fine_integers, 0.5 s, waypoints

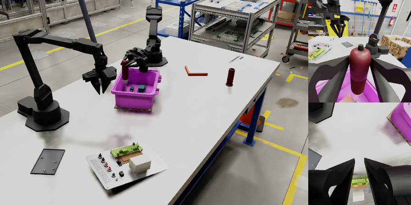R 333 -359 202, 2 0 -100, 30 95 1, 18. L 261 -102 224, -19 -95 -24, -98 19 1, 35. Camera 1162 -1195 852, -47 72 -52, 83 56 3
33311,-35929,20199,4794,30874,109,1820,26094,-10205,22447,12291,-14747,9525,3488

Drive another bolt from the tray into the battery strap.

33311,-35929,20197,4794,30874,109,1806,26135,-10093,22350,12257,-14697,9543,2488
